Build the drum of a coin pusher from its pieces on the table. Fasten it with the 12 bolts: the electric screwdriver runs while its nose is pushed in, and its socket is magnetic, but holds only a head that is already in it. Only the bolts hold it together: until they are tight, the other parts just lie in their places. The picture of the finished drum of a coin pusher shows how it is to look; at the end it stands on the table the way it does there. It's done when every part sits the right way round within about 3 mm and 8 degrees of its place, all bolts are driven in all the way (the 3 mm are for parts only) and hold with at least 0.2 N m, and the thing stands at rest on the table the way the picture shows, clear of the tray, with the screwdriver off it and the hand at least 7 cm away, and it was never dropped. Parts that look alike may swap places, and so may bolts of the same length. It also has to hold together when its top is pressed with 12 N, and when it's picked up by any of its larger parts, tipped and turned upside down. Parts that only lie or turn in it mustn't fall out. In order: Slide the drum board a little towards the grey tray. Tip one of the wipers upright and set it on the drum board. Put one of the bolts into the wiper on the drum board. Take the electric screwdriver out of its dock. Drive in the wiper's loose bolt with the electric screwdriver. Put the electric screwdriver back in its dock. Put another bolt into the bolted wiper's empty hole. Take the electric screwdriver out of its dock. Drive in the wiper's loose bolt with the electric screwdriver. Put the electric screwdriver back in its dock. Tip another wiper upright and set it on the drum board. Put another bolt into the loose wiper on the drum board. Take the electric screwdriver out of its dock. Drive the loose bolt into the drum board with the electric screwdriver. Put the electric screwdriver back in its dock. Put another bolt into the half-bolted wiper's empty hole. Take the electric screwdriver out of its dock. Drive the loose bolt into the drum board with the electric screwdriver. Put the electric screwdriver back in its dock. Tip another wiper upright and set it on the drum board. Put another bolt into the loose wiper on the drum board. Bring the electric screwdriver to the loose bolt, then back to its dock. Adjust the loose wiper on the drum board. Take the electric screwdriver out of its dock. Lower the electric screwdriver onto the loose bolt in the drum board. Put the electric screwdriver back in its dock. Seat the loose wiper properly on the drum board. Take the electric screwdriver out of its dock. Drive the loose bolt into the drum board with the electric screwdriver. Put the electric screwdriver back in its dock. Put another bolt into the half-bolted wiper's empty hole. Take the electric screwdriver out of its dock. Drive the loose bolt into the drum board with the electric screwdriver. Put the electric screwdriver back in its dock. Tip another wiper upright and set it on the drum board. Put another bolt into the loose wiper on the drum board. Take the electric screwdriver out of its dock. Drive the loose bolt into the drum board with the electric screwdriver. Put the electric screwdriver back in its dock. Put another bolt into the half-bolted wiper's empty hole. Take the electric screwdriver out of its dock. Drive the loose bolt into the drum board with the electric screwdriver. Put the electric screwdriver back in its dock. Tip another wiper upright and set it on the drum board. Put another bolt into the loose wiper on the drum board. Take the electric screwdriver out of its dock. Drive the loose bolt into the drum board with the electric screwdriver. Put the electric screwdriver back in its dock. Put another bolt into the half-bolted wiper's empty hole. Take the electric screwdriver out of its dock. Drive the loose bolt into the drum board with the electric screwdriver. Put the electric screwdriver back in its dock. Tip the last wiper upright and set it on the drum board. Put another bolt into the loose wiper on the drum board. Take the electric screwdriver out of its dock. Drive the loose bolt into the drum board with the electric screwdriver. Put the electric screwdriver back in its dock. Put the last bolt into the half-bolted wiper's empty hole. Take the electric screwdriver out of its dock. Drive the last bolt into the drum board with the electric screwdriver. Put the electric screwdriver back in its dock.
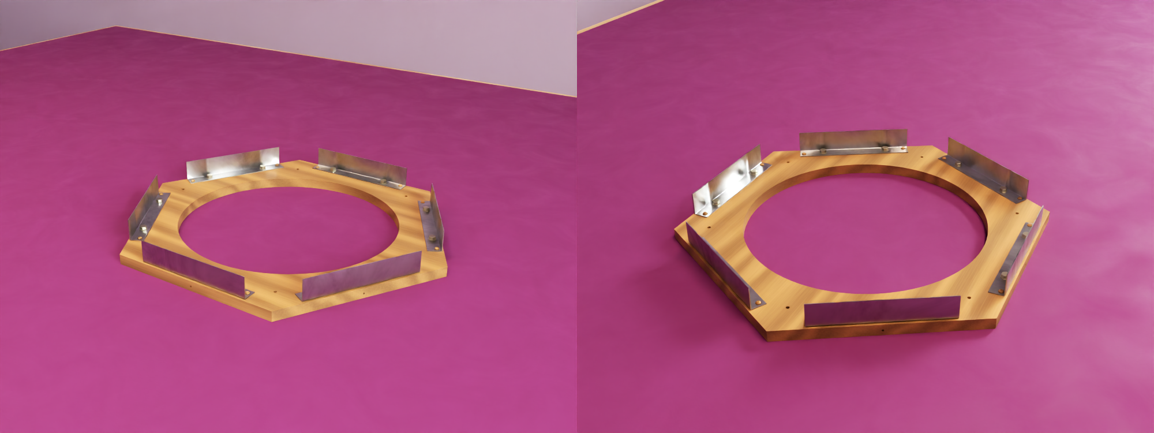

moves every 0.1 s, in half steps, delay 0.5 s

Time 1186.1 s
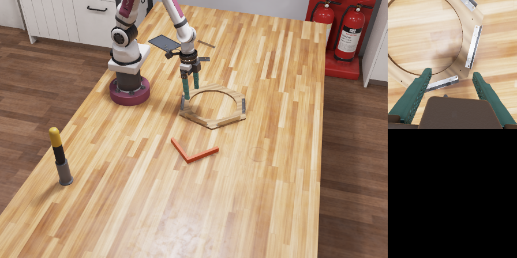C542 R505756592510599495460500408070

R527514610503460504500
R525514611503462504500
R522514612503464504500
R516514616503464504500
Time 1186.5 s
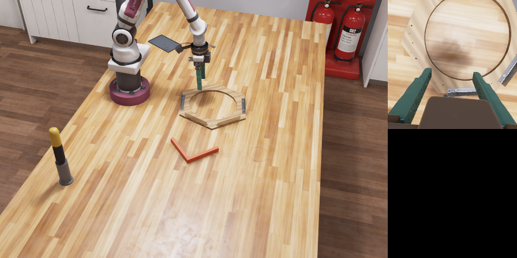C542 R514758611507600498484499401070

R509514617503466504500
R503512616503468504500
R496512615504472502500
R487514616502478501500
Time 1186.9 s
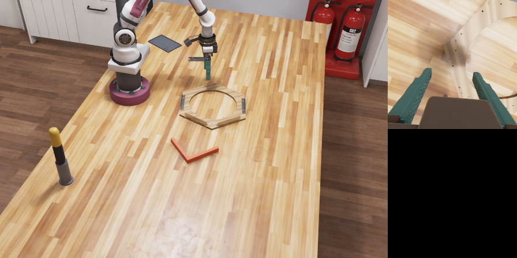C542 R521761636504600499514498401070

R479514610502484501500
R471512595
R466510577
R468510553
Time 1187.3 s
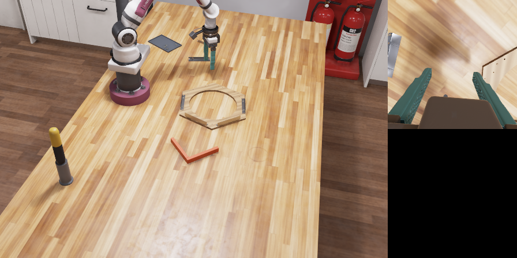C542 R522764659501600499537498407070

R476506533
R486504516
hold
hold
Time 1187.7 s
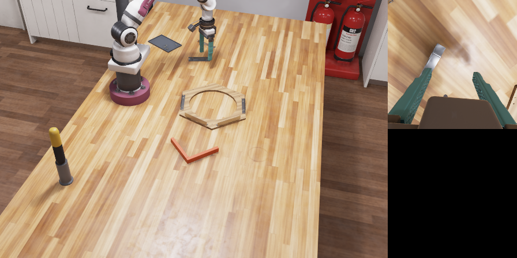C542 R518767679501600498545498411070

hold
hold
hold
hold
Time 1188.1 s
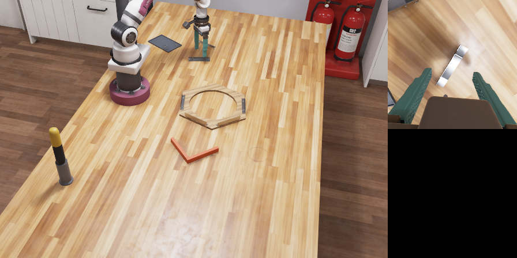C542 R513768685501600499545499411070

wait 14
R500500500500502500460
R500506496500512500460
R500514491500522500461
R500520487500530500500
R502522487500532500500
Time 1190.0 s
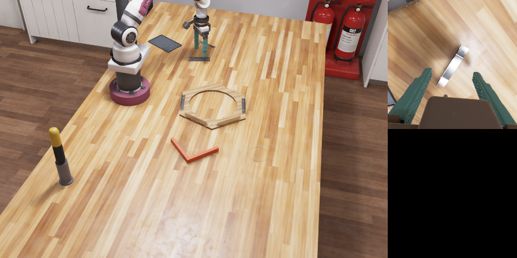C542 R513768685501600499545499411070

R502520492500522500500
R502518496
R498518499
R500516500
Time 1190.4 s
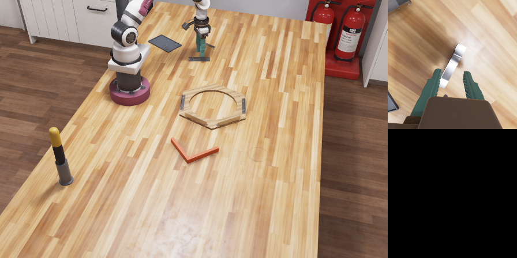C542 R513771684501600499533499406027

R500510500
hold
hold
R500504500
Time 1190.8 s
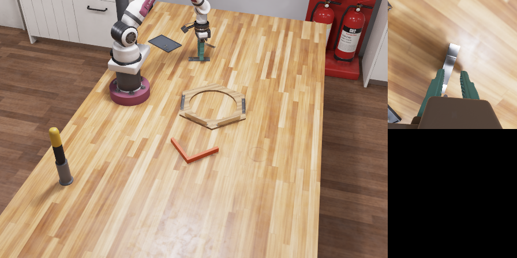C542 R514774683500600499523499403027

R499504502
R500504504
R500504504
R500504504
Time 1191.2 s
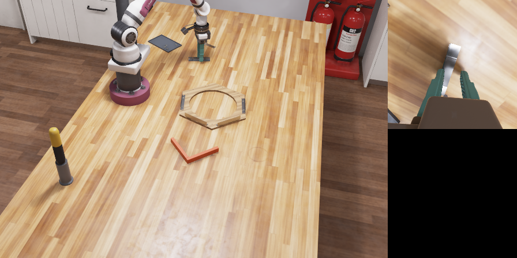C542 R513775683500600500524500403027

R499504506
R499504506
R499506506
R500508504
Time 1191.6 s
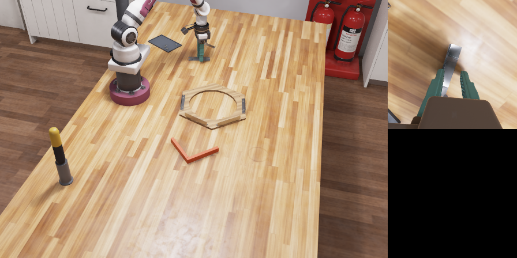C542 R513776683500600500524500403027

R500508504
R501506503
R501500503
R499494502500504500500
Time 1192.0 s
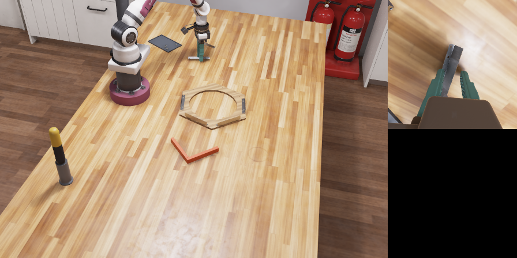C542 R513777685500600500524499403027

R497492505500514500500
R497494507500522500500
R496498509500528500500
R496500509500526500500
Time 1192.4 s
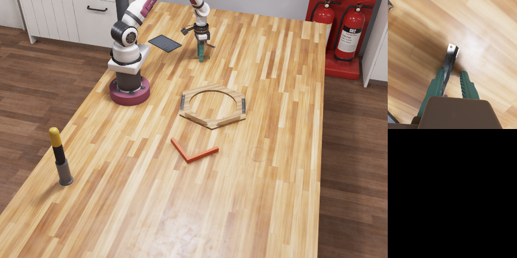C542 R513778685500600499524499403027

R497500507500516500500
hold
hold
hold
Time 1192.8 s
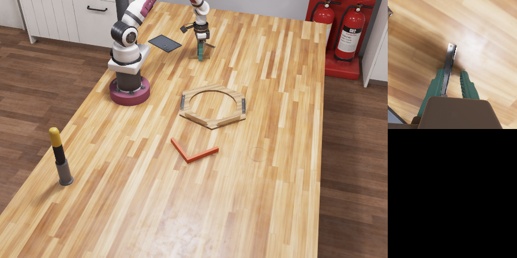C542 R513777687500600499510499400027

hold
hold
hold
hold
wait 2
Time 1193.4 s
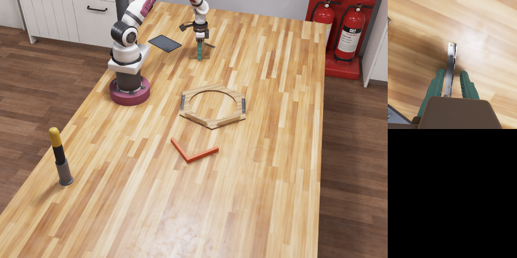C542 R512777688500600499503499400027

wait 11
R500500500500500500474
hold
hold
hold
hold
R499486497
R499468497500502500500
R500456482500514500500
R500458462500532500500
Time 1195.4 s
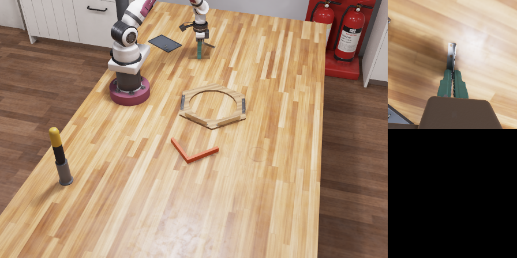C542 R512777688500600499503499400000

R501468447500550500500
R500480445499566502500
R499490446499574502500
R499494446497576501500
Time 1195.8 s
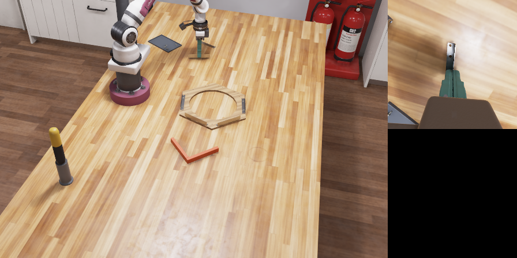C542 R512774687500600499503499400000

R499496446498576499500
R499496446498576499500
R499496446500576500500
R500496449499574502500
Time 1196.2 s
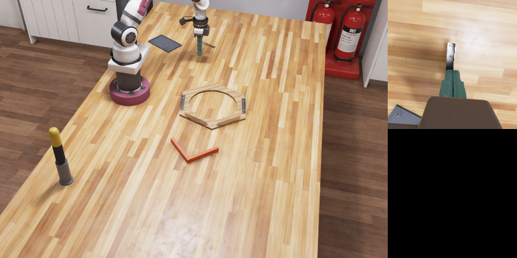C542 R512767678500600500471500404000

R500498449499574502500
R500496449497574501500
R500498449498576499500
R500500449498576499500
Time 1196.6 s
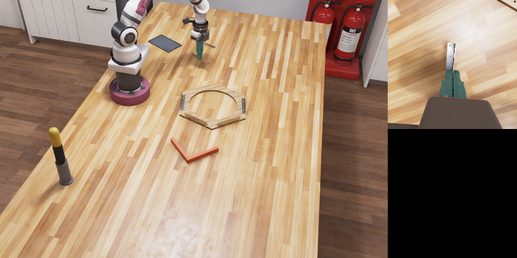C542 R511766667500600500425500433000

R498500448498574499500
R499500446497574501500
R501500447499574502500
R501502447500576500500
